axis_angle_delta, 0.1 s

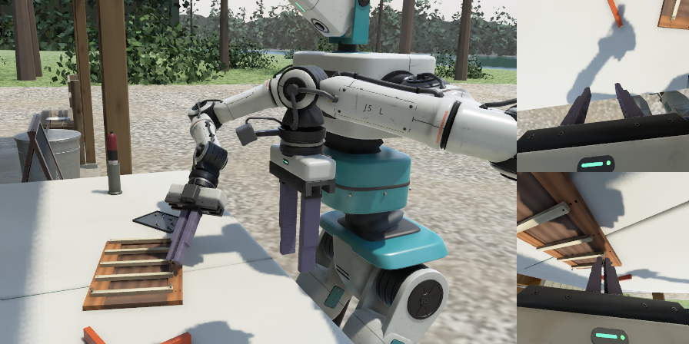R 466 7 808, 47 52 -71, -74 68 1, 6. L 340 330 938, 0 0 -100, 0 -100 0, 56. Base. Camera 656 948 1257, -36 -90 -26, -93 37 2

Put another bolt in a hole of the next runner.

right position: 0.1 0.0 -0.1; rotation: -0.78 -0.63 0.00 0.4; gripper: 0.0
